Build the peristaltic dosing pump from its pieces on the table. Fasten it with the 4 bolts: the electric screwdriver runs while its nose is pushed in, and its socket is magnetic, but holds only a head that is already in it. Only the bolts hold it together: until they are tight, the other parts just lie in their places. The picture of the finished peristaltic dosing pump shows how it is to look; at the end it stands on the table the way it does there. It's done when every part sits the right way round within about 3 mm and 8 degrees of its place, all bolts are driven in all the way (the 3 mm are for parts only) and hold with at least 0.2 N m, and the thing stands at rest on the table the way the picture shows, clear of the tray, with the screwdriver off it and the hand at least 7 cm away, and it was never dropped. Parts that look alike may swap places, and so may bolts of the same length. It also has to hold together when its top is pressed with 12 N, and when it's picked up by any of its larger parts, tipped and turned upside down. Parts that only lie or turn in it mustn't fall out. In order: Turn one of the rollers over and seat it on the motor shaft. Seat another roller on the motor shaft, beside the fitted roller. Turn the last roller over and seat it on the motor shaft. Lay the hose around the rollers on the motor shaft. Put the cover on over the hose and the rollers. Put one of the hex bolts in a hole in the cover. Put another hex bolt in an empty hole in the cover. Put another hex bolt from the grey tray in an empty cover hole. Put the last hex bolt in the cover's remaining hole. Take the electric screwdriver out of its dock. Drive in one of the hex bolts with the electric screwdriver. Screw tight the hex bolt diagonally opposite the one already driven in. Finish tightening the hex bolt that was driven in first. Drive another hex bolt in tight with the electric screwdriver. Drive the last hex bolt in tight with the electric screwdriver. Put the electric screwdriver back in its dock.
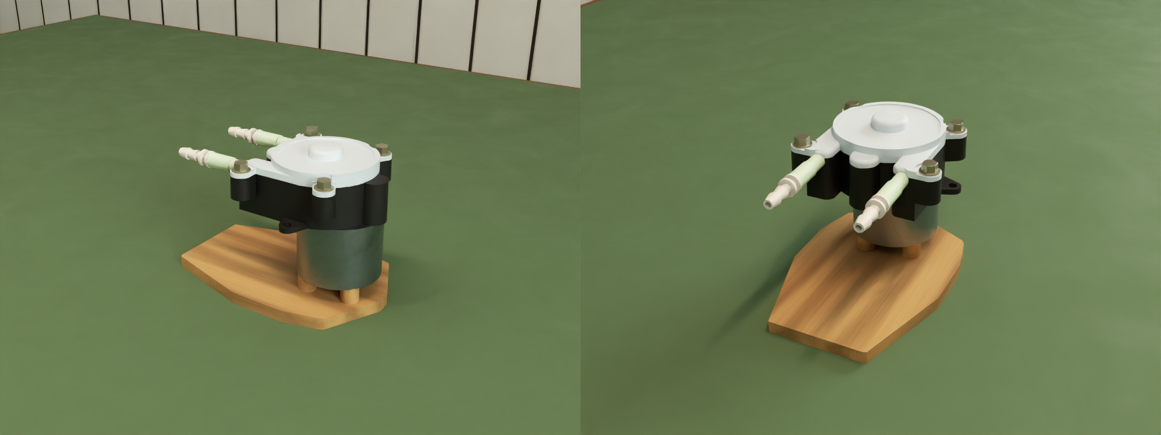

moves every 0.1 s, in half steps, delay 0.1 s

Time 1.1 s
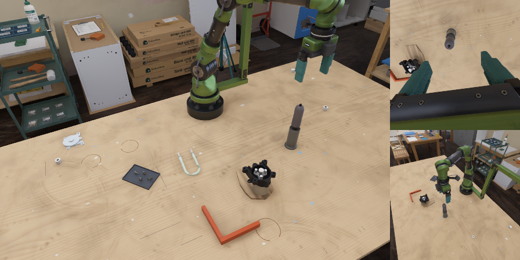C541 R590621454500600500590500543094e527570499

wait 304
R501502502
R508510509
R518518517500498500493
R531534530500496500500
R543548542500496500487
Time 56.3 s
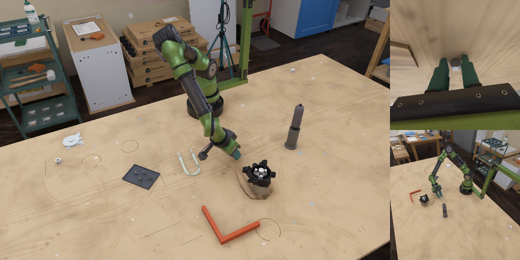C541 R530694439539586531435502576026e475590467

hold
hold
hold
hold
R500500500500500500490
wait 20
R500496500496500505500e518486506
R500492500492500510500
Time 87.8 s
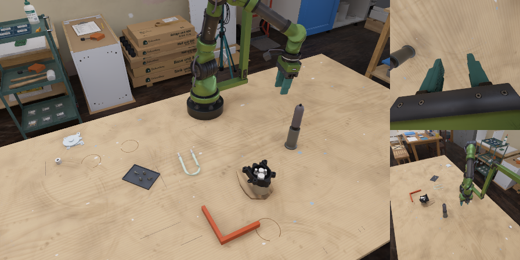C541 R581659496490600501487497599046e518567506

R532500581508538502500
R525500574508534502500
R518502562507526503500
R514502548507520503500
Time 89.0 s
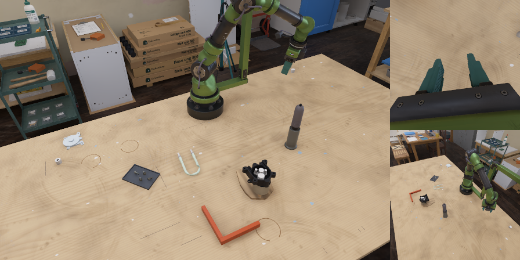C541 R598663543489597523551486585046e538574504

R553530585508532509500
R554532582507530507500
R554534582507528507500
R558538582507526507500e569564523
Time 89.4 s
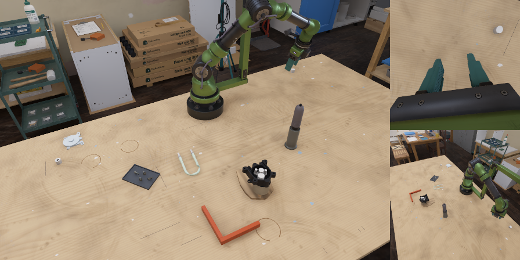C541 R610670561488594531570486570046e553583508

R561540580505526508500e572578514
R560536573505524508500e566584515
R558532570507522507500e558584521
R548528557506518506500e544574522
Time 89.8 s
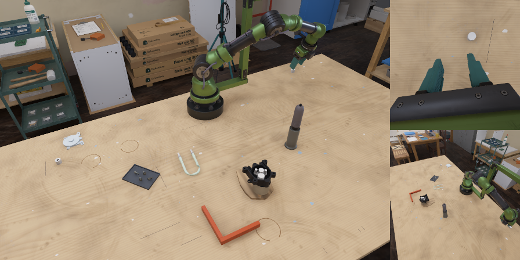C541 R622678579487592537583490555046e568599514

R533522538502514503500e529556517
R522512520
R509504506502502499500
hold
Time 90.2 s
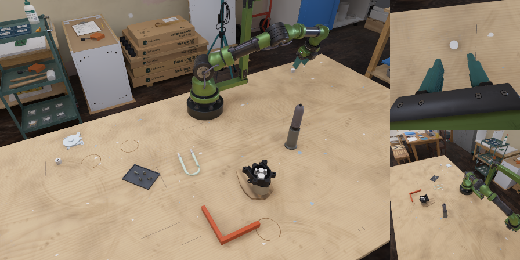C541 R628682586487591539587491548046e575612518

hold
hold
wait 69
R499502503500500500495
R494506513500502500500e504508500
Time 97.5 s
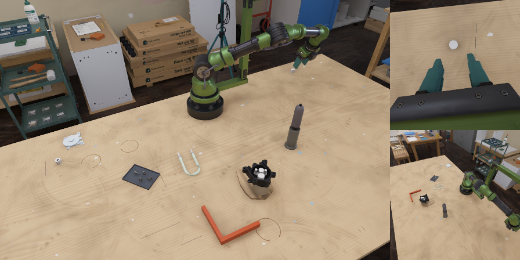C541 R629682586488591540587491548046e575612518

R486516527500502500487e507516500
R480530540500502500500e510526505
R477540550500502500500e514536510
R485538536
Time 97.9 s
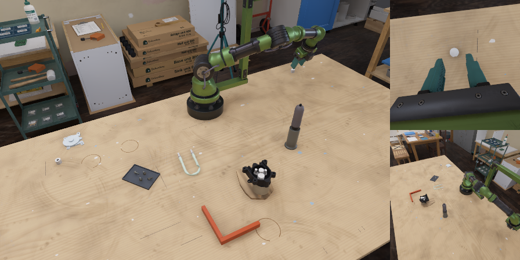C541 R626685591488591540588491547034e577615518

R493528516e508524502
R498518504
R497510502
R498504501e502508496
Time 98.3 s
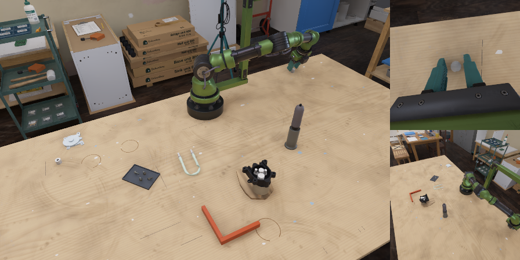C541 R624692596489591540588491546033e578621519

hold
hold
R500500500500500500479
hold
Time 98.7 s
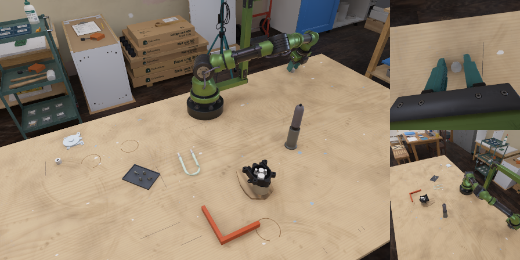C541 R624692597489591540588491546033e579622519

hold
hold
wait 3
R500498500500500500490
hold
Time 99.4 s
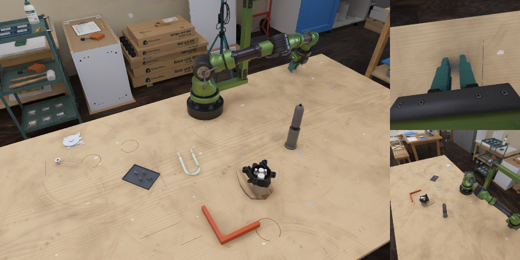C541 R624692597489591540588491546020e579622519

hold
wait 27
R500494500
R500480496
R493462485
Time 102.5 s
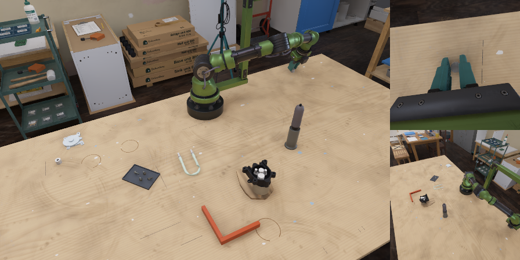C541 R623691597489591540588491546019e579621519

R484444467500498500500
R478438457498496501500
R477446455
R480456461
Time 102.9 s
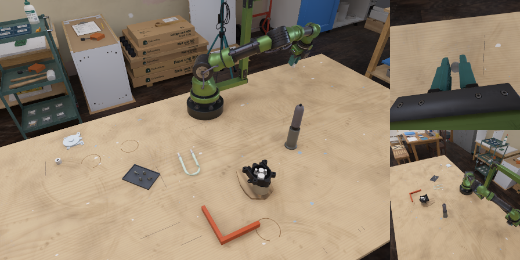C541 R620679589488591540588491547019e575613512

R486466466500496500500
R485466465e484480467
R478454450499496503500
R475444433498496501500
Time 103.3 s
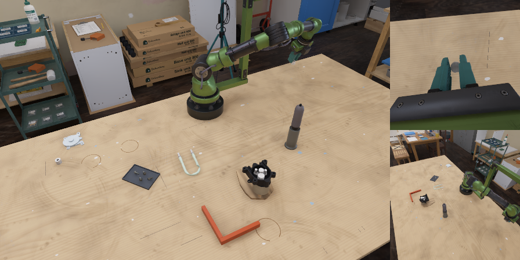C541 R616671581487591539587491549019e571606505

R471442424498494501500
R468444419498494501500
R466446415499494503500e450464446
R464452412498494504500
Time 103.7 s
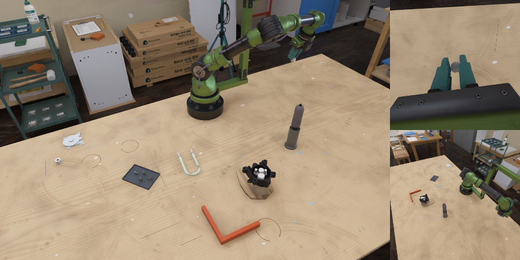C541 R610658564486591538585491552019e561596493

R460460409497492502500
R462468408498492501500e440474453
R465474406499492503500
R468480411499494503500
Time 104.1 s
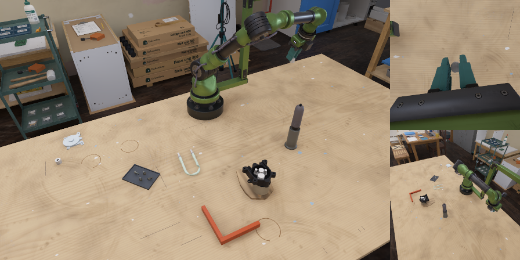C541 R602650544483592536582493557019e548589482

R472488425498494501500
R477496441e468496475
R483500454498496501500
R480500453499496503500
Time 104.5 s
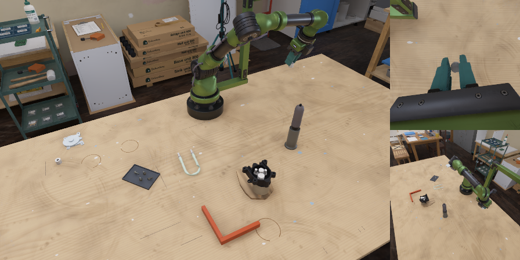C541 R596648529482592535580494560019e538587475

R475500438498496501500
R468500419498494501500
R460500409499494503500e448498473
R458498406499494503500
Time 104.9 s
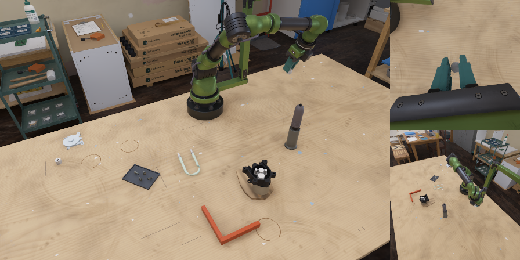C541 R590648514480592533578495563019e530585471

R458498406498492501500
R455500405498492501500e450500484
R456500403499492503500
R457498404499492503500
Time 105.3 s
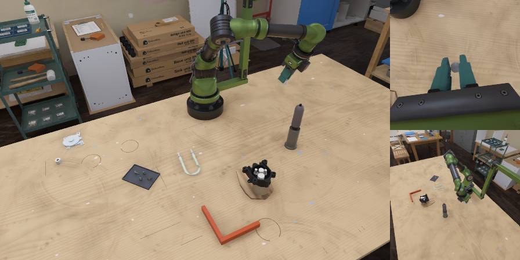C541 R580648493477592532574495567019e518585466

R459498408498494501500
R464500419498494501500e472502494
R472502440
R479502454498496501500
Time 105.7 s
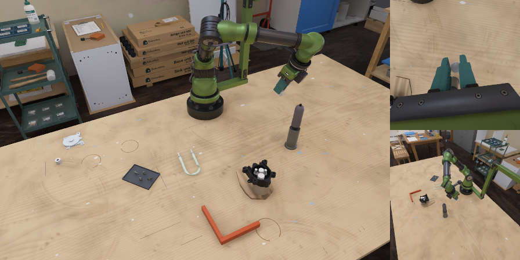C541 R572647474475592531571496570019e510585465

R480504456498496501500
R475504445499496503500
R463504426499496503500e485506491
R456506414498494501500
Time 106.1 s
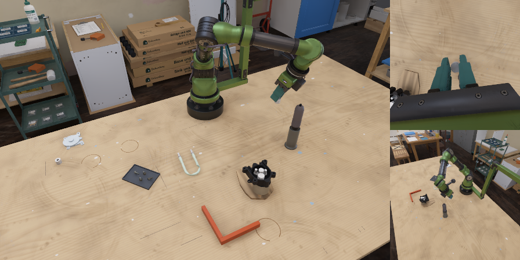C541 R566648463473592529569497572019e508585464

R456510407498494501500
R458512406499492503500
R459514408499492503500
R459518408498494501500e501524478
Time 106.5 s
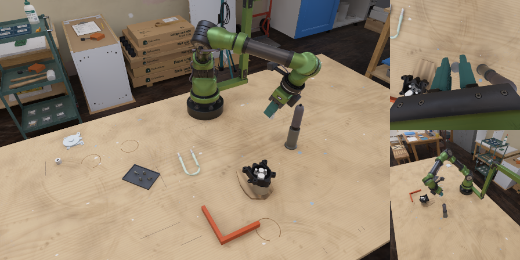C541 R557650442471591528566498575019e505587462

R458524406498494501500
R459530408499494503500
R462534408499492503500
R464538412498492501500
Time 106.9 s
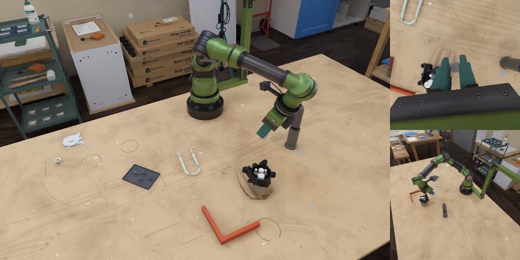C541 R548656422468591527562499578019e506593457

R465538418498494501500
R471536431498496501500
R481532455498496501500e503534479
R489524479
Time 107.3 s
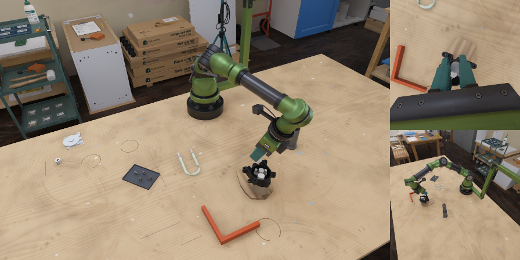C541 R540664406466591525559500581019e510602451

R496512493
hold
R503500501
hold
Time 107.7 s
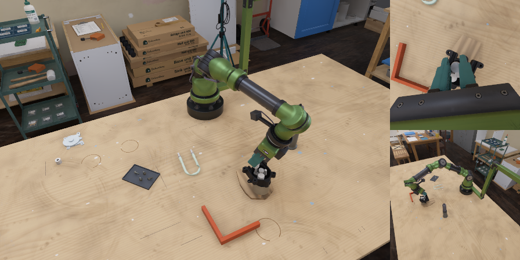C541 R540666404466591524559500581019e510605449

hold
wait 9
R500502500
R501506502
R501508502500502500500
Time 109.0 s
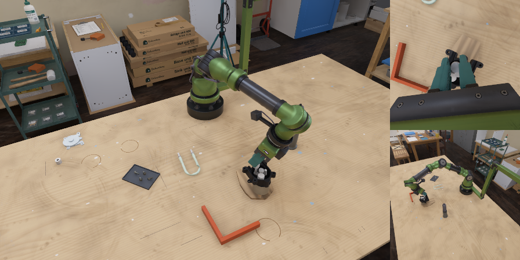C541 R540666404466591524559500581019e510605449

R501508502
R501510502
R502510499
R502510499
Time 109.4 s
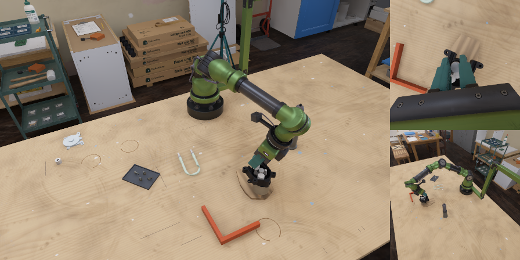C541 R540668404466591525559500581019e509605449

R502510499
R500510500
R500510500
R500510500
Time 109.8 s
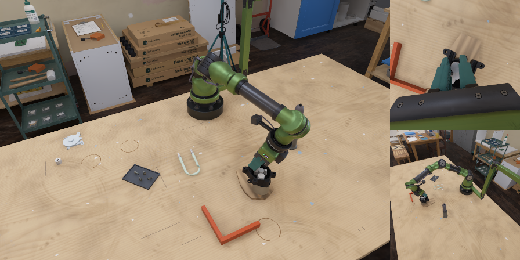C541 R540671404466591525559500581019e509606448

R500510500
R500510500
R500510500
R500508500
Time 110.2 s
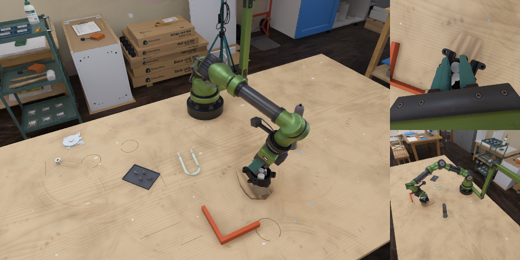C541 R540673404466591525559500581019e509607448

hold
R500504500
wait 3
R500502500500500500514
R500502500500500500505
hold
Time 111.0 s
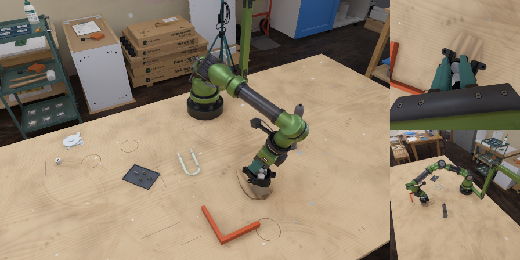C541 R540673404466591525559500581019e509608447

hold
R501494502
R501478502
R502466499
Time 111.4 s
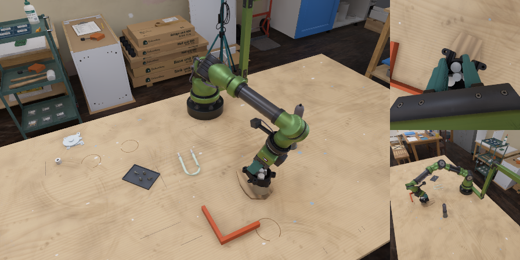C541 R540673404466591525559500581024e509608447

R502464499
R500472500
R500486500
hold
